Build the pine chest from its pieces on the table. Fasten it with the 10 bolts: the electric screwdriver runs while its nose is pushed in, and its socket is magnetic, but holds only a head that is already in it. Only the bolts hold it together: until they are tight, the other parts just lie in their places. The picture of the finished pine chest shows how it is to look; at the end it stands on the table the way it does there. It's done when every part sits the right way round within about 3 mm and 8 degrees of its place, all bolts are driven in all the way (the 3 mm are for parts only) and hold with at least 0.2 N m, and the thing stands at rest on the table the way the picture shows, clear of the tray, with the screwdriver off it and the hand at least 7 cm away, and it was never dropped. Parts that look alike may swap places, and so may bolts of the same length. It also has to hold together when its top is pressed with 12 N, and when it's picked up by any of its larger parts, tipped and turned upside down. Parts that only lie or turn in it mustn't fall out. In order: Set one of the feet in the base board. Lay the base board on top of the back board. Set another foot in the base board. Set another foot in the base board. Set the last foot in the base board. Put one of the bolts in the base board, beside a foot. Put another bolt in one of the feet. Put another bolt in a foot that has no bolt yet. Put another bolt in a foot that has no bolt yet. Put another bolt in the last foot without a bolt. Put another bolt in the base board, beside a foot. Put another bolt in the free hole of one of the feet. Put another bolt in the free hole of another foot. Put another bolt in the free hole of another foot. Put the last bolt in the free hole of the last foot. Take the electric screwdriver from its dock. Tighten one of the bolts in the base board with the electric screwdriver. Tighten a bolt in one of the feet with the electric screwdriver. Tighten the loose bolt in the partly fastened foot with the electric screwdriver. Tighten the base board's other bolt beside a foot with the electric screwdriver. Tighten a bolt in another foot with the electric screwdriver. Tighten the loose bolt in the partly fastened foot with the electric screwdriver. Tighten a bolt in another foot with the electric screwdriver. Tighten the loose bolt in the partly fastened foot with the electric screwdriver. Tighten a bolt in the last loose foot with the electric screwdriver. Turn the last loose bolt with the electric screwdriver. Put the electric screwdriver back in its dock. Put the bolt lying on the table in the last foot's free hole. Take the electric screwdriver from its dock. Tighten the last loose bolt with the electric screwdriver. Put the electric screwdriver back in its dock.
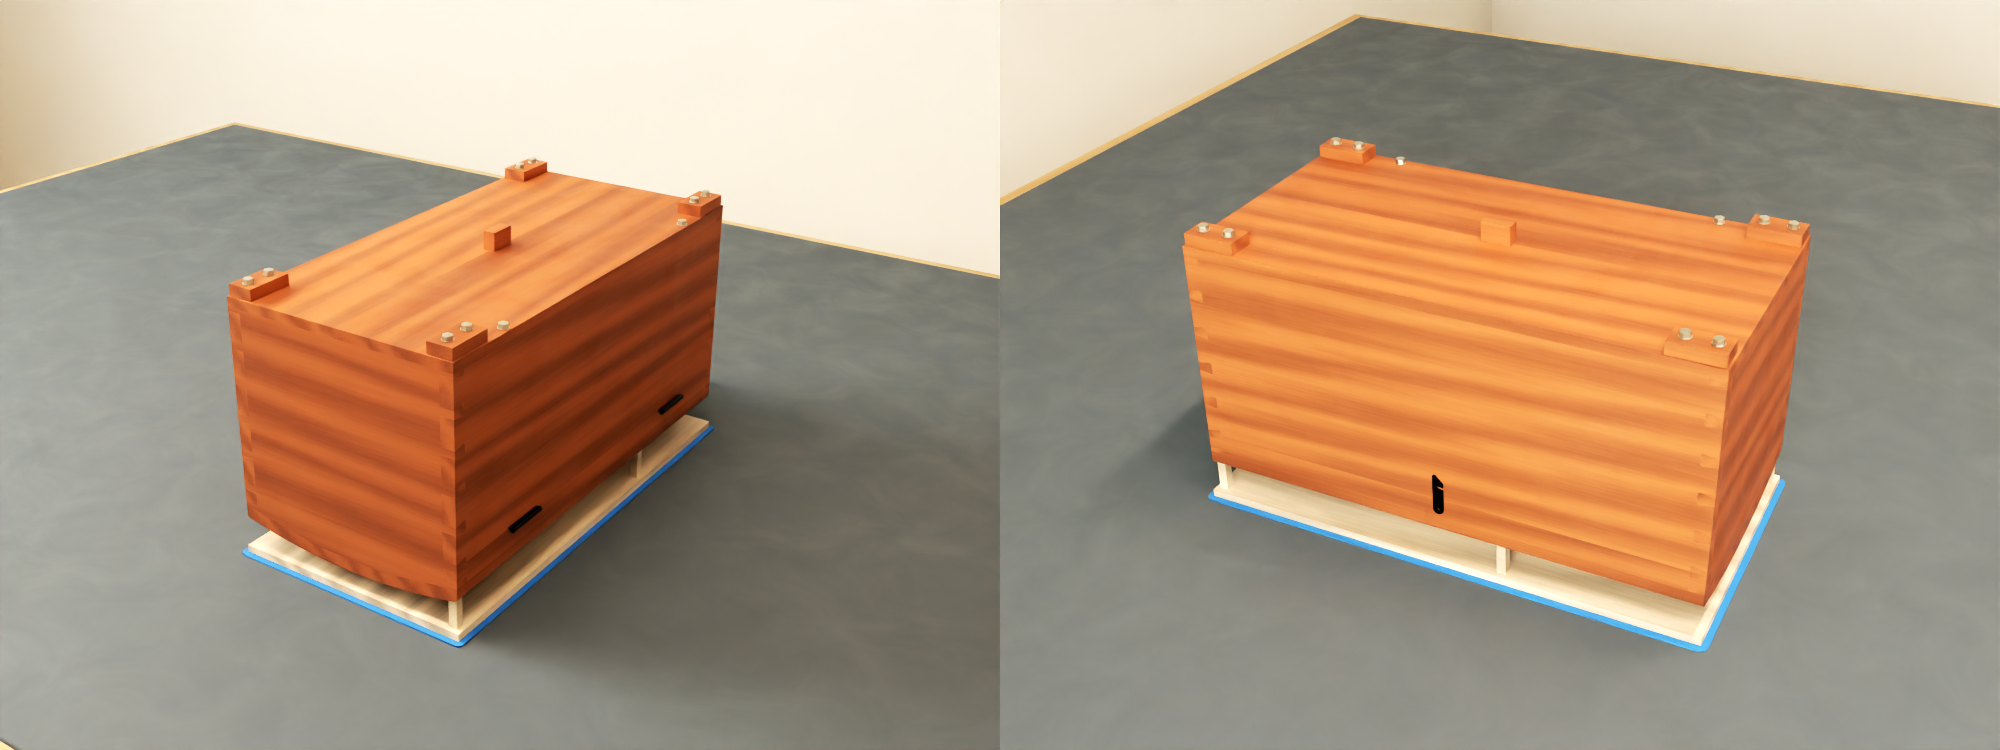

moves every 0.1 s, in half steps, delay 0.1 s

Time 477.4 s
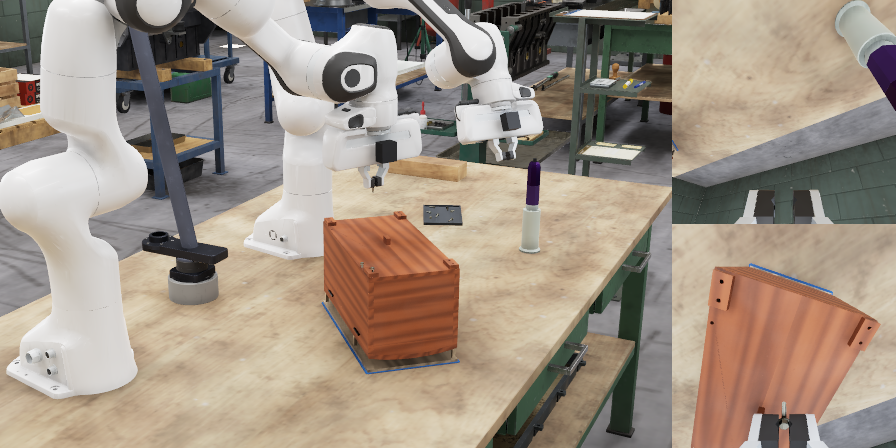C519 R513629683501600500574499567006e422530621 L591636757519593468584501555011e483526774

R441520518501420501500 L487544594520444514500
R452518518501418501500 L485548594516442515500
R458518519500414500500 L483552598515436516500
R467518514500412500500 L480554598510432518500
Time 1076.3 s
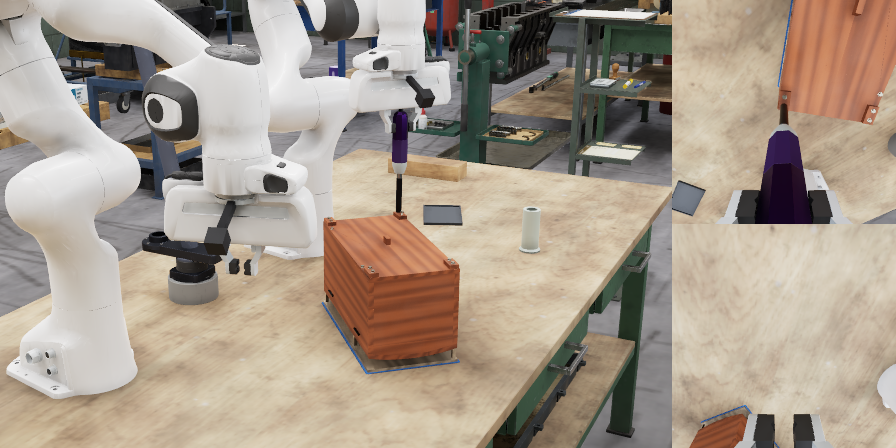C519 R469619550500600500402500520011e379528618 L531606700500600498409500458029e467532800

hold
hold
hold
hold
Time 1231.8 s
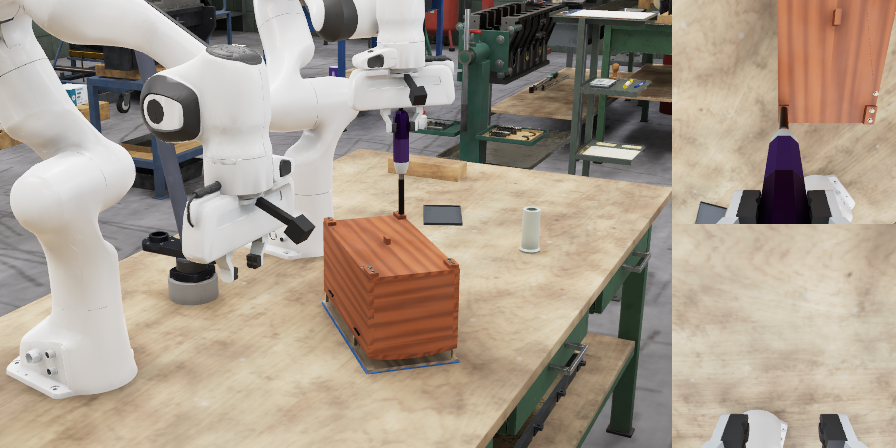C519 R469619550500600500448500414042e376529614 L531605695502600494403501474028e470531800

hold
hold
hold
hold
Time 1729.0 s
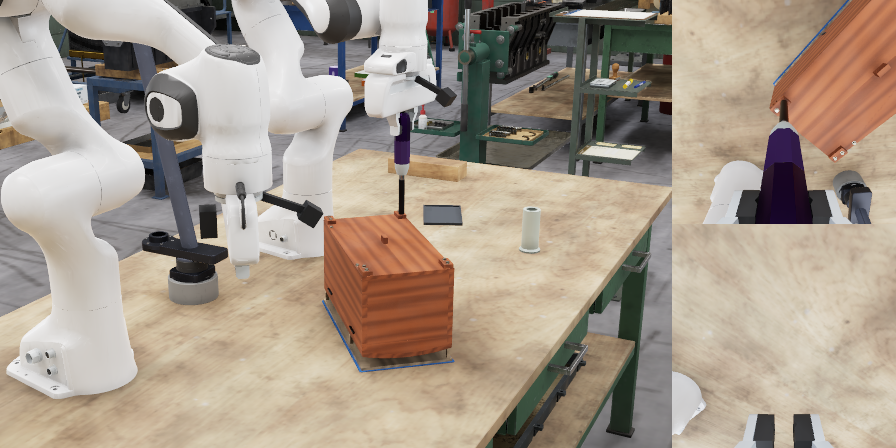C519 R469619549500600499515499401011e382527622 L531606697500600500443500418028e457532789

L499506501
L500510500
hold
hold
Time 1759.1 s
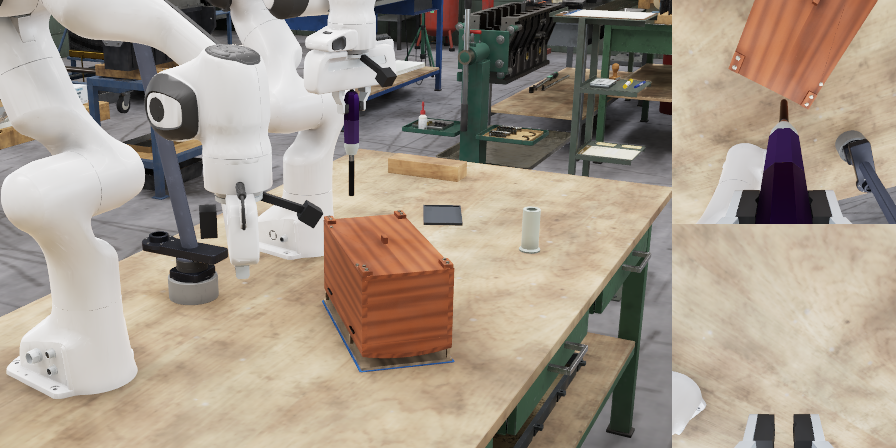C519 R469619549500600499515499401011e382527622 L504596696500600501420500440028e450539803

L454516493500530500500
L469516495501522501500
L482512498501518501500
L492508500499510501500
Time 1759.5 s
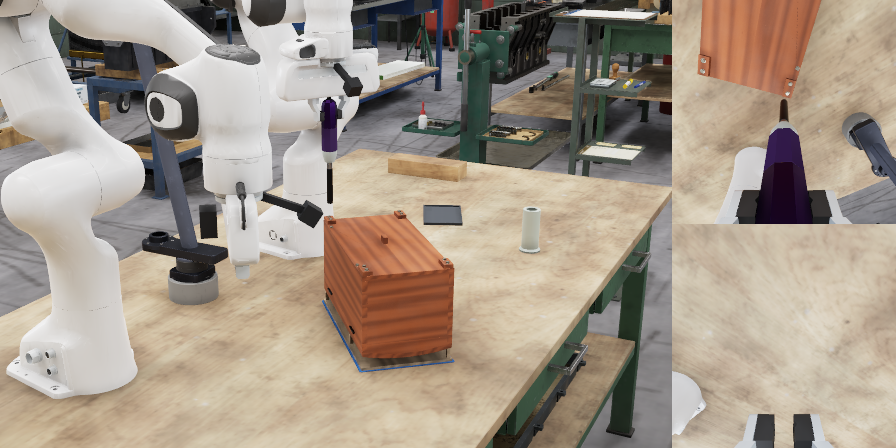C519 R469619549500600499515499401011e382527622 L496599695500600502410500456028e452539806

L497506500499504501500
L499504499500502500500
hold
hold
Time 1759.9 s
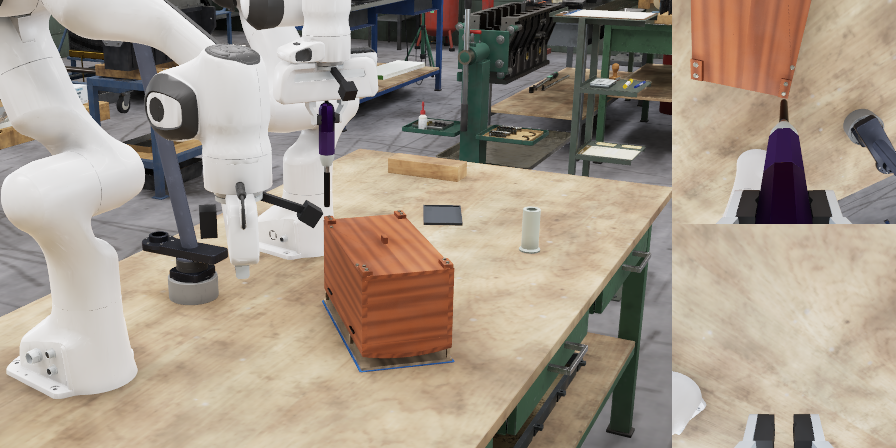C519 R469619549500600499515499401011e382527622 L496601695499600501409500458028e453539806

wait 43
L500500500
L501502499
L503506495
L505508493
L505510493
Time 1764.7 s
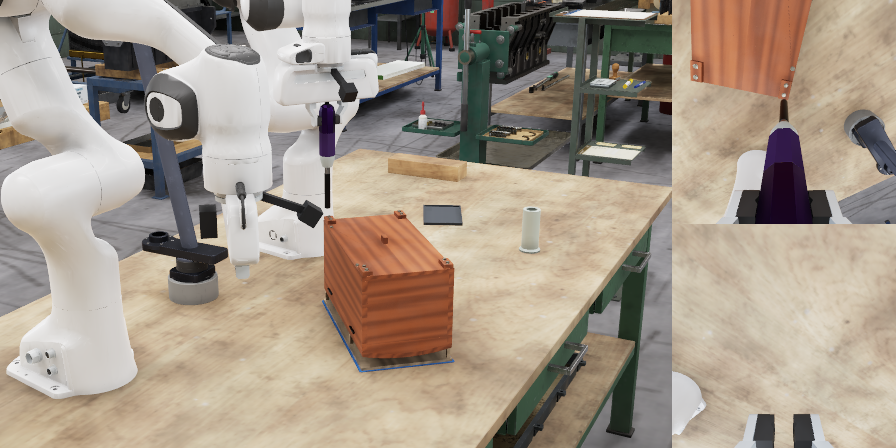C519 R469619549500600499515499401011e382527622 L496602694499600501409500458028e453538805

L502508493
L502508496
L501506499
L500504500
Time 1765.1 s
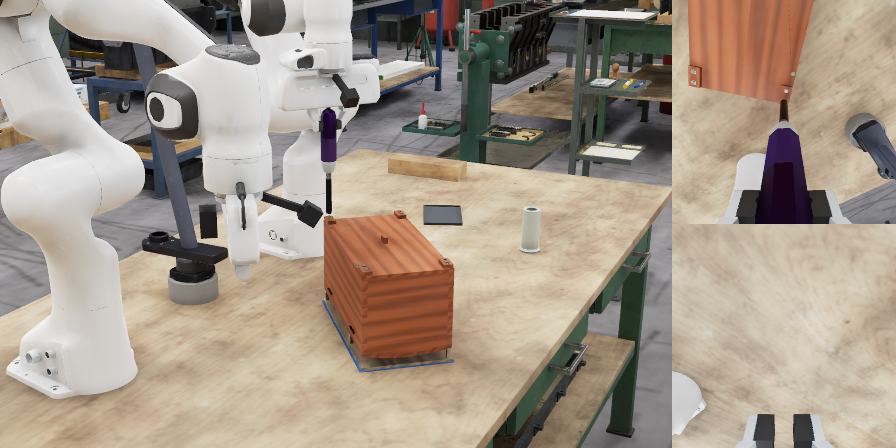C519 R469619549500600499515499401011e382527622 L497604693499600501409500458028e454537804

L499504499
hold
L500502500
hold
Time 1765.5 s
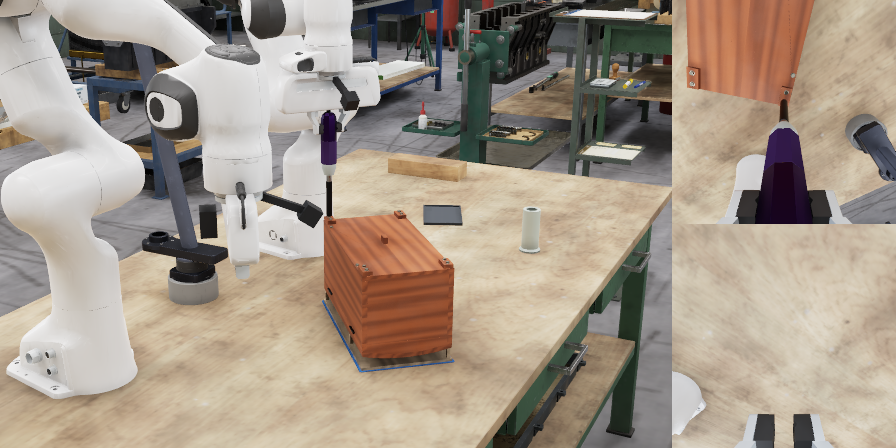C519 R469619549500600499515499401011e382527622 L497605693499600501409500458028e454537804

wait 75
L501502499
hold
L501502501e492504500
L498502504
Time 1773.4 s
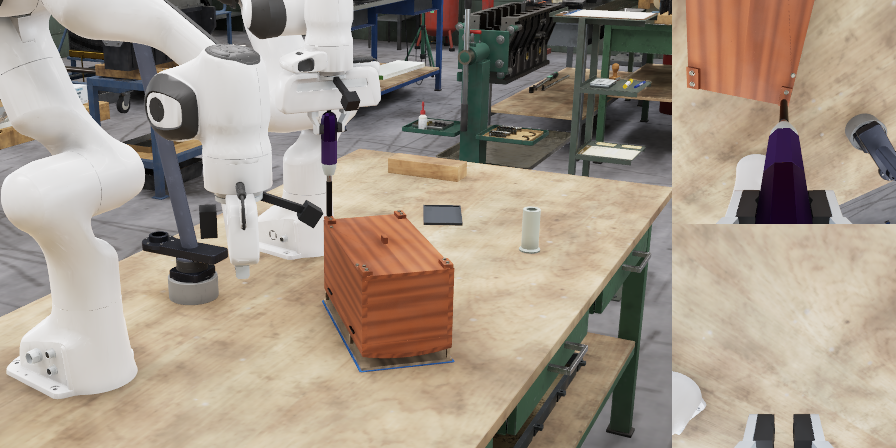C519 R469619549500600499515499401011e382527622 L497605693499600501409500458028e454537803

hold
L497502500
L497502497
L500502497
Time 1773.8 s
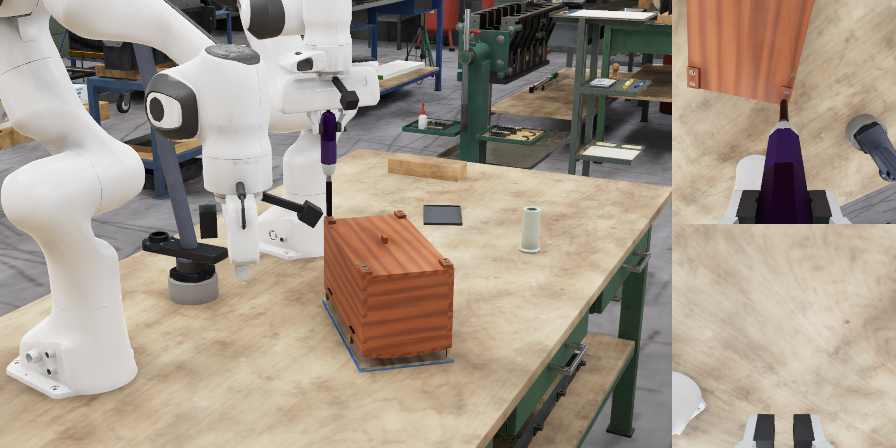C519 R469619549500600499515499401011e382527622 L496605693500600501409501458028e453538804

L503502497
L503502500
L501502501
L500504503
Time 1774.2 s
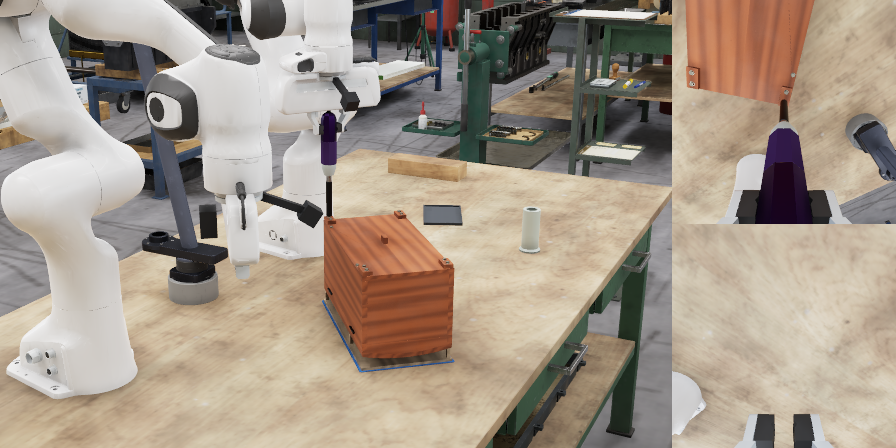C519 R469619549500600499515499401011e382527622 L497605693499600501409500458028e453537803

L499506501
L500508500
L500510500
L500510500
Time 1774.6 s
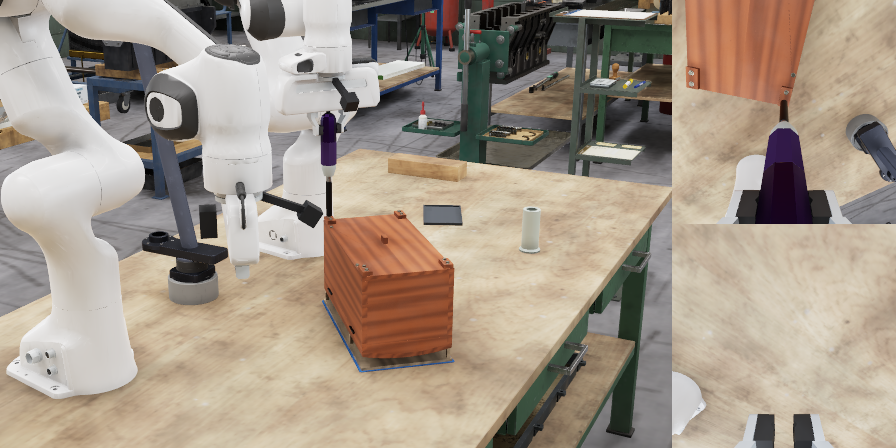C519 R469619549500600499515499401011e382527622 L497605693499600501409500458028e453537803

L500510500
hold
hold
hold
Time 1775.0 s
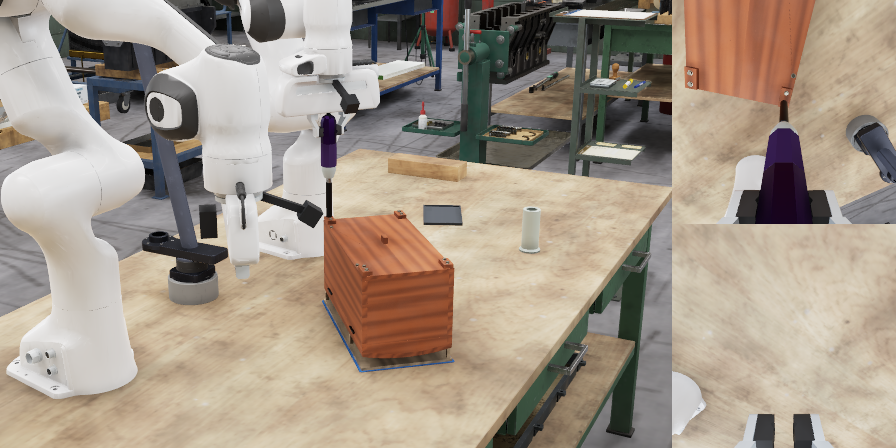C519 R469619549500600499515499401011e382527622 L497606693500600501409500458028e453537803

hold
hold
hold
hold
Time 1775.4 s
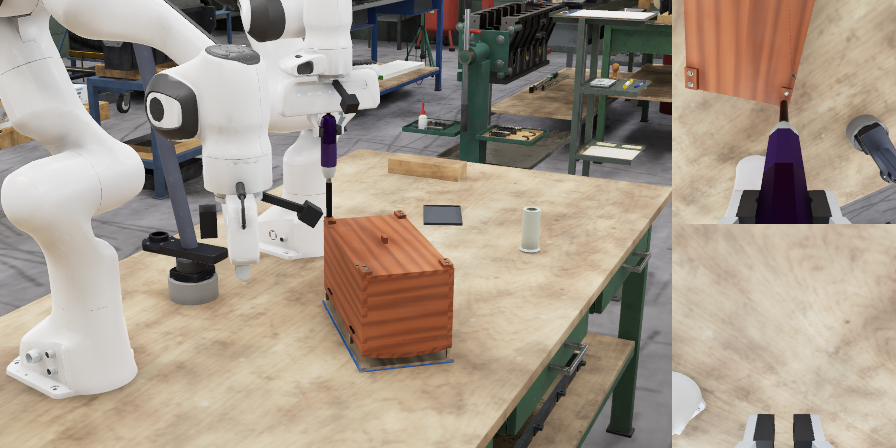C519 R469619549500600499515499401011e382527622 L497606693500600501409500458028e453537803

hold
hold
hold
hold
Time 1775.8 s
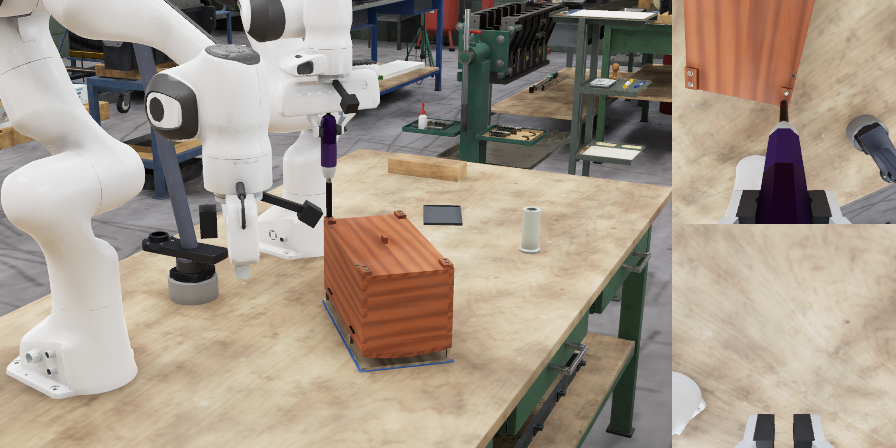C519 R469619549500600499515499401011e382527622 L497606693500600501409500458028e453537803

hold
hold
hold
hold
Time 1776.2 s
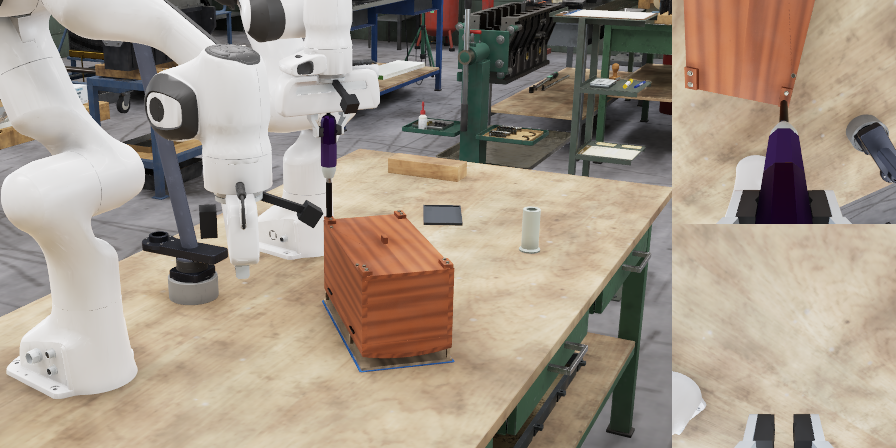C519 R469619549500600499515499401011e382527622 L497606693500600501409500458028e453537803

L500502500
L500496500
L500500500
L500510500
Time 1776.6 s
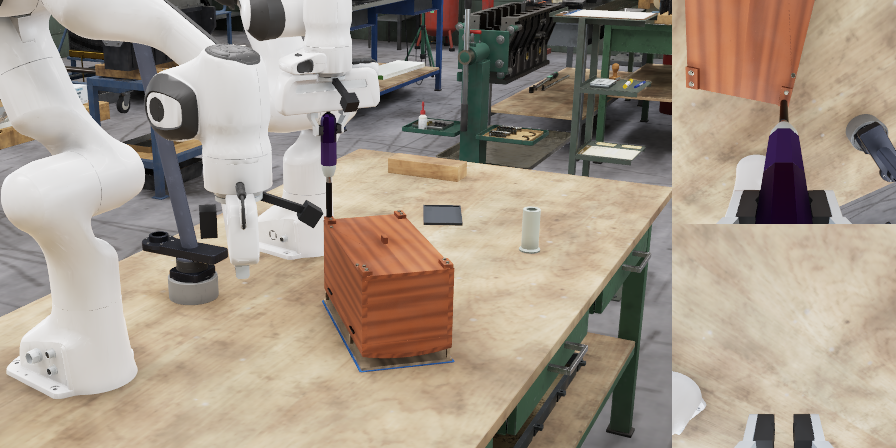C519 R469619549500600499515499401011e382527622 L497605693500600501409500458028e453537803

L500510500
hold
L500504500
L500502500
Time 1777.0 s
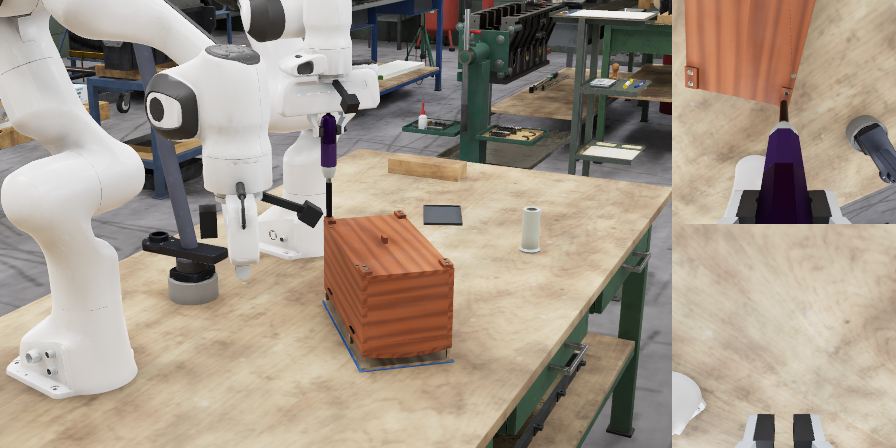C519 R469619549500600499515499401011e382527622 L497606693500600501409500458028e453537803

L500496500
L500488500
L500482503
L497474505
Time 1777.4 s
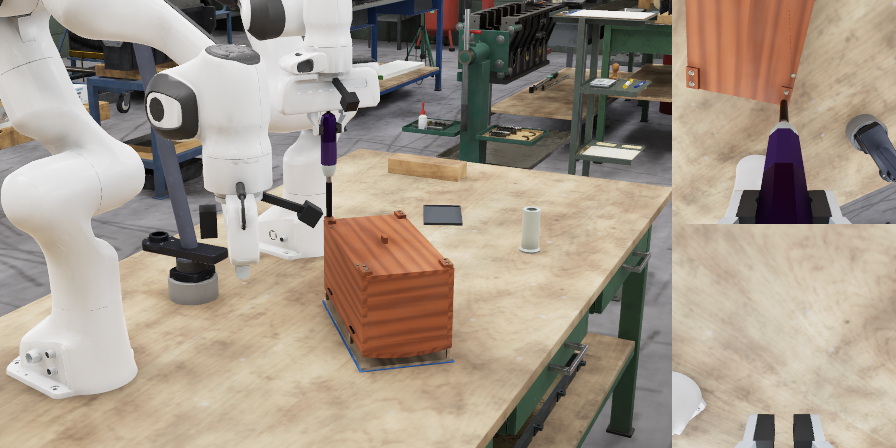C519 R469619549500600499515499401011e382527622 L497604693499600501409500458028e453537804

L497478508
L497486508
L497492505
hold
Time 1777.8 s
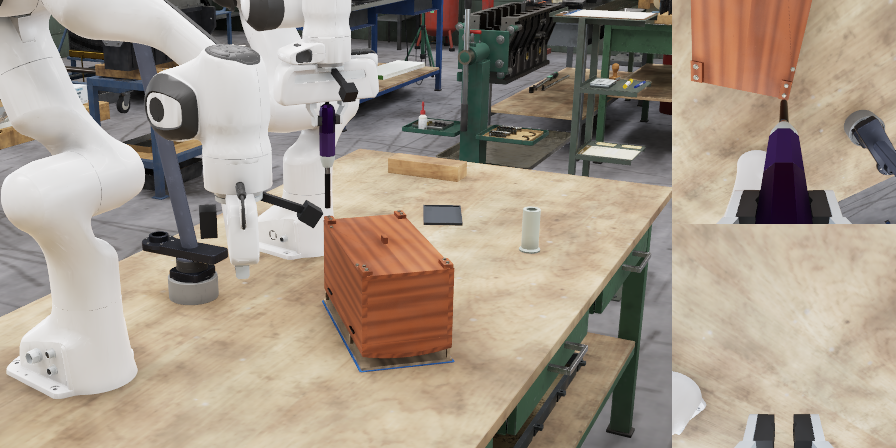C519 R469619549500600499515499401011e382527622 L496601695499600501409500458028e453539806

hold
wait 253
L501502499
L503504497
L505508493
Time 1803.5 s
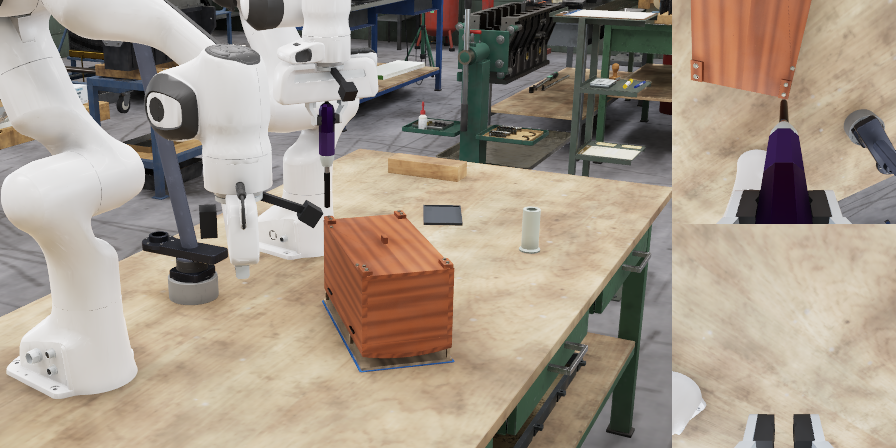C519 R469619549500600499515499401011e382527622 L496601695499600501409500458028e453538806

L503508492
L502510493
L502508496
L500508497
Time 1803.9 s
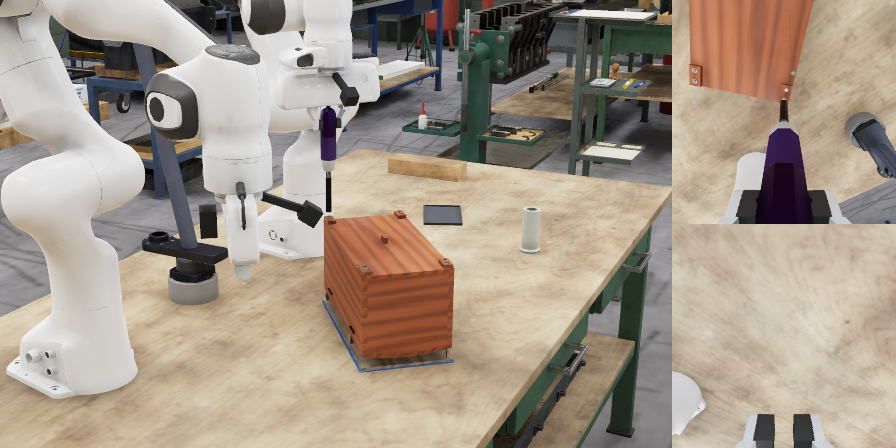C519 R469619549500600499515499401011e382527622 L497603693499600501409500458028e454537804

L499506499
L500504500
L500502500
L500502500
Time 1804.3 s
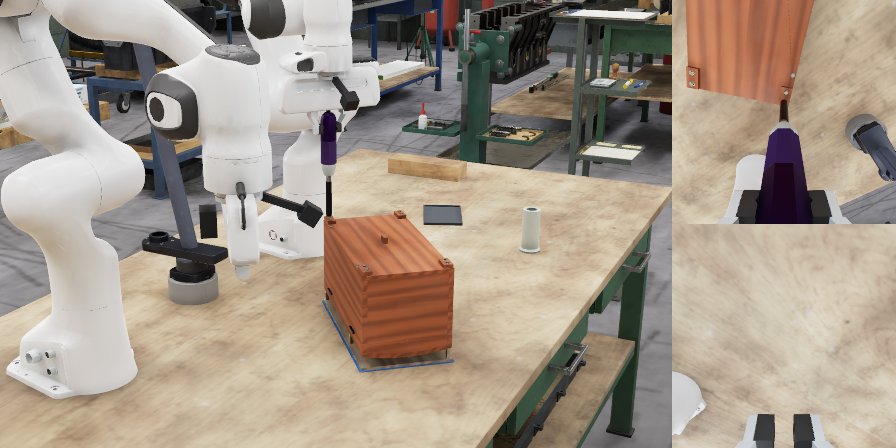C519 R469619549500600499515499401011e382527622 L497605693499600501409500458028e454537804

Le492504500
hold
hold
hold
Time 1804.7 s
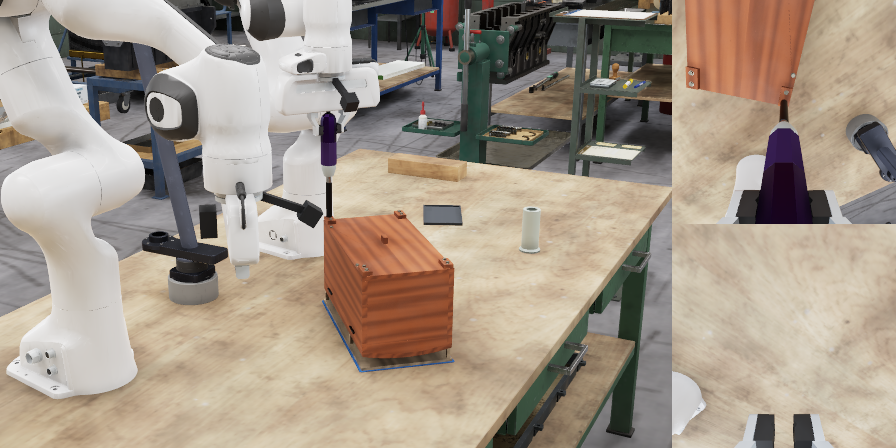C519 R469619549500600499515499401011e382527622 L497605693500600501409500458028e453537803

hold
hold
hold
hold
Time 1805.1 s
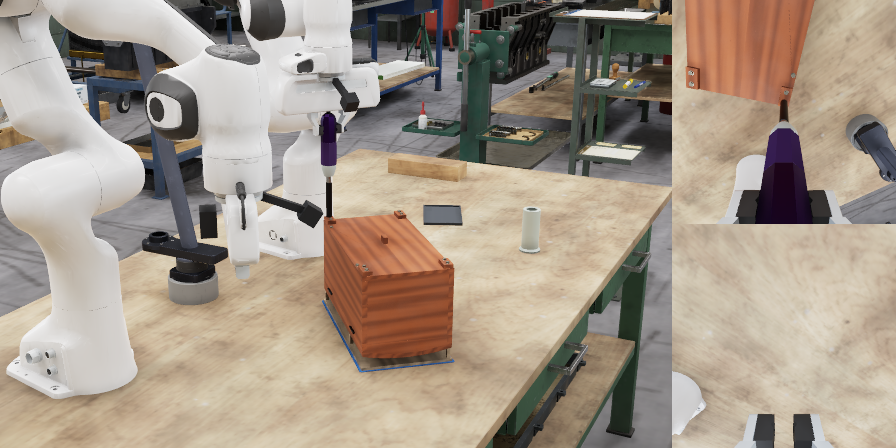C519 R469619549500600499515499401011e382527622 L497605693500600501409500458028e453537803

hold
hold
hold
L500500500
